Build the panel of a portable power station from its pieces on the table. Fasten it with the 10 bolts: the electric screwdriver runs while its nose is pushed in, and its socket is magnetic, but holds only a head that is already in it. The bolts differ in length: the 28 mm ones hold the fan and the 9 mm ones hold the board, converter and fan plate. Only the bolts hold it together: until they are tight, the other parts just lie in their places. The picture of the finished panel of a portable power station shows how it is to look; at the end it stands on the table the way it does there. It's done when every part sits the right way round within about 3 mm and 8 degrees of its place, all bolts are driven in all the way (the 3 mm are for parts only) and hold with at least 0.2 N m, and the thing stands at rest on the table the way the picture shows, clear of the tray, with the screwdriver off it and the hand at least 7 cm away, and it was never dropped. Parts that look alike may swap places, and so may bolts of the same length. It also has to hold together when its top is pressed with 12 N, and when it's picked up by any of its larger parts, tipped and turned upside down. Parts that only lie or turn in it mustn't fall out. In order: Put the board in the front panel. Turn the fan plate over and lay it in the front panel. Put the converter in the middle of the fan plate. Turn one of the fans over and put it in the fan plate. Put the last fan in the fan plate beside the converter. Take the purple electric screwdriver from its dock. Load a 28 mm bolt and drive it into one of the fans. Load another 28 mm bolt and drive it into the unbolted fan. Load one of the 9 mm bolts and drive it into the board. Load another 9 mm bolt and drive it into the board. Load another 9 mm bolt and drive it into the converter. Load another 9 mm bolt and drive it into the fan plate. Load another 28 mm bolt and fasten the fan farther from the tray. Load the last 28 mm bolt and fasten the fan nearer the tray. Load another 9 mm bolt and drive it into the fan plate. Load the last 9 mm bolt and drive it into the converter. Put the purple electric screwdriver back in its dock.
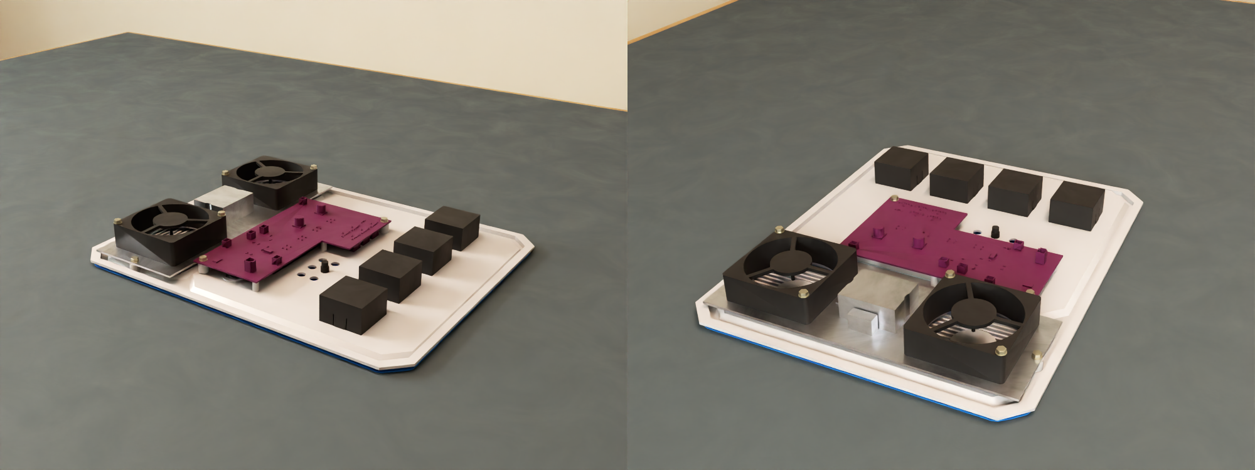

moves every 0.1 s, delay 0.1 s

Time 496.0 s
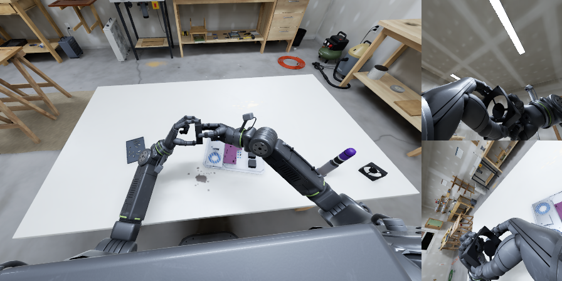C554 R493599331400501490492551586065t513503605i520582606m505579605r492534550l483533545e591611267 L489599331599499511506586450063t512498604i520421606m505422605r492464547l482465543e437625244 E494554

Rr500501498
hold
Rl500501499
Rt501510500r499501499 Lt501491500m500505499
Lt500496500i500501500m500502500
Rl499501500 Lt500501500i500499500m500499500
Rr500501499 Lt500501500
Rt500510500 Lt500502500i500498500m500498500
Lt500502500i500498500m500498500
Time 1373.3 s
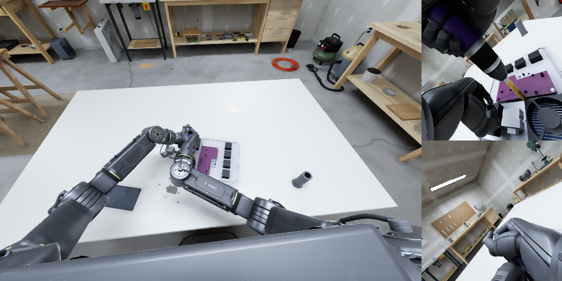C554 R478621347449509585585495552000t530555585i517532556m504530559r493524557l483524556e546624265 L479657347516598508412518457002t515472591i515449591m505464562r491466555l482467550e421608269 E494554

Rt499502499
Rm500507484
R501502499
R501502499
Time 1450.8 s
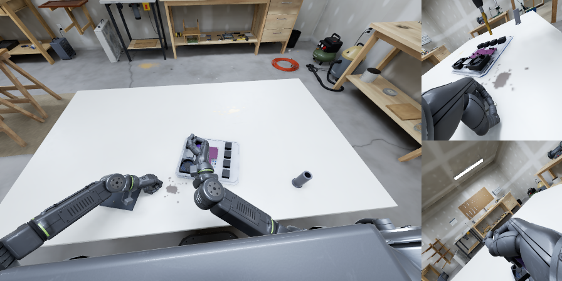C554 R485609324422508563562495578000t530555586i517532556m505530558r493525557l483524555e568629246 L444677301518597483429501430000t515467589i516455590m506462554r492465549l482466544e393599235 E494554

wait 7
Rl498511483
hold
hold
Rr499510487
hold
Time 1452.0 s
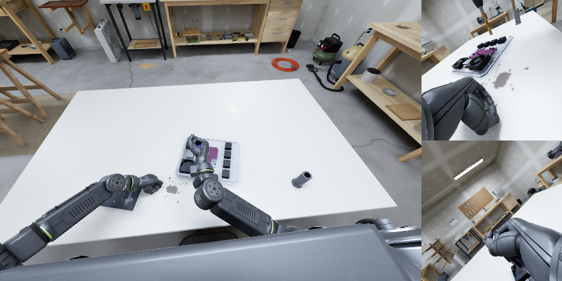C554 R485609324422508563562495578000t529555585i517532556m504530558r493525557l482524555e568629246 L444677301518597483429501430000t515466589i516455590m506462554r492465549l482466544e394601233 E494554

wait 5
Rm499507485
Rt498501499
hold
hold
hold
hold
Rt499502499
hold
hold
hold
R500499498500500499500 L501501499
R494500492502497498500t500502499 L501500499
R488501484505493496500l499511483 L501499499t500498499
R480503474509489493500m500508485 L501497499
R475504467512485491500 L501495499
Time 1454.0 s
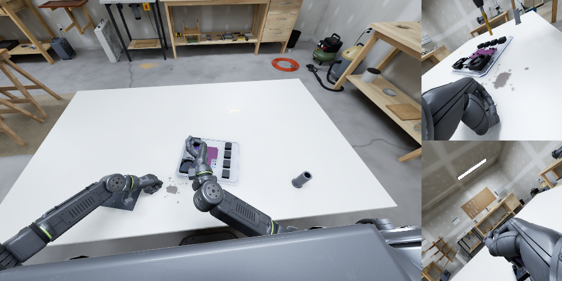C554 R483609321420508560559492580000t530555585i517532556m504530558r493525557l483524555e568629246 L444677301518597483429501430000t515466589i516455591m506462554r492465549l482466544e394601233 E494554

R472506461514483490500 L501493499i500503499
R471507458515482490500 L501491499t500497499l500500499
R472509457515481490500 L500492499500503500500
R472511456515481490500e511497509 L500494500499506500500r500499499
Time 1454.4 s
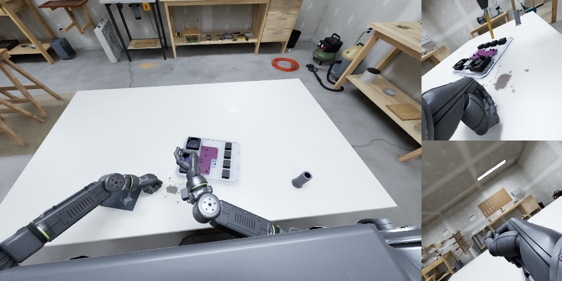C554 R474611310412508547544474586000t530555585i517533556m505530558r493525557l483524555e571628245 L444675301518597483429501430000t515466589i516455591m506462554r492465548l482466544e393600233 E494554

R475513456515480489500 L501496501498509499500i501503498m500500499
R477515456515480489500 L502498502497512498500t501496499
R480516457515480489500t499501500 L502498501496514497500
R482518456516481489500 L502499501496516497500
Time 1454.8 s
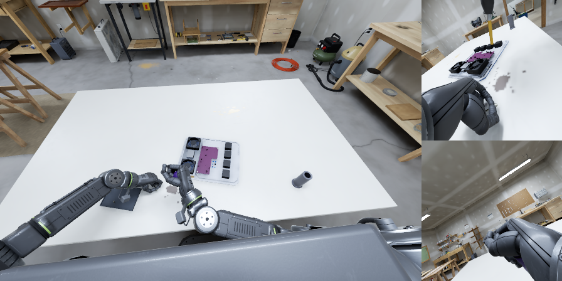C554 R466615296406512531523457587000t530555585i517533556m505530558r493525557l483524555e574628248 L444674301517596479423500437000t515466590i516455591m506462553r492464548l482466543e393600235 E494554

R483519457516481489500 L502501500496515497500t500497498i500504498
R485520457516481489500 L502503501497512498500
R488522458515480489500 L502505500498508499500
R490523459515480489500l498511483 L501506500
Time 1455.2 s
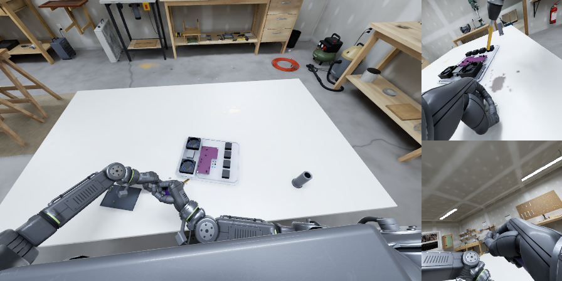C554 R460621282403518515501442581000t530555586i517533556m505530558r493525557l483524555e576627251 L444675301516595473414500449000t515466590i516455591m506462553r492464548l482466543e396602239 E494554

R493524460516480489500t499502499 L501506499
R494525462516481489500 L501506499500501500500
R496527464516481489500r498510486 L501504499
R498528466516481489500
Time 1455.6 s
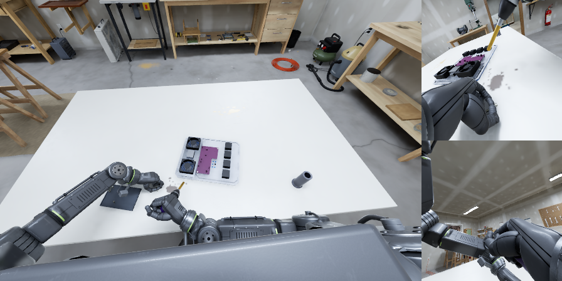C554 R457629270404528499479430569000t530555586i517533556m505530558r493525557l482524555e578625256 L444677301516595472413500451000t515466590i516455591m506462553r492464548l482466543e397603241 E494554

R500528468516480489500
R501527470516481489500
R503528472516481489500
R504527473516481489500
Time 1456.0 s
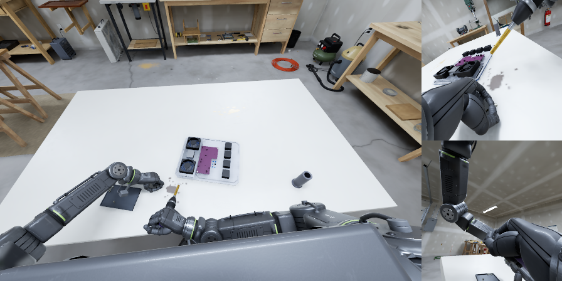C554 R457638260409539486460424551000t530555586i517533556m505530558r492524557l482524555e578623263 L444677302516595472413500452000t515466589i516455591m506463553r492464548l482466543e398604241 E494554

R505528475516481489500t499501498
R507528477516480489500
R509528480516481489500
R510528482516481488500
